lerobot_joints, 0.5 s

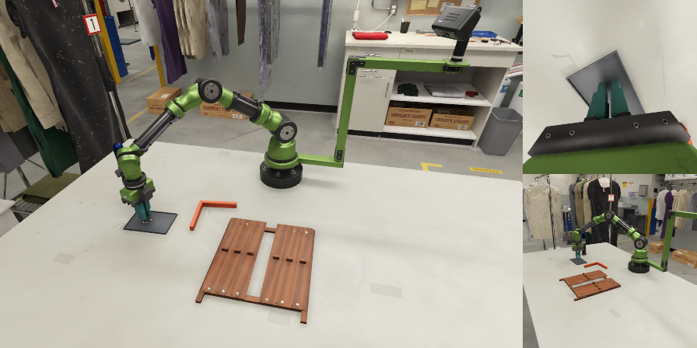R joints 55 50 12 75 -30 65 -135, 348 -398 24, -1 -3 -100, -97 23 0, 11. Camera 987 174 691, -80 -21 -56, -24 97 -2
{"j1.pos": 55.3, "j2.pos": 50.3, "j3.pos": 11.6, "j4.pos": 75.1, "j5.pos": -29.9, "j6.pos": 64.5, "j7.pos": -135.1, "grip.pos": 12}

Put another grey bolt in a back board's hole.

{"j1.pos": 54.9, "j2.pos": 50.6, "j3.pos": 11.5, "j4.pos": 76.1, "j5.pos": -29.7, "j6.pos": 62.9, "j7.pos": -133.9, "grip.pos": 12}
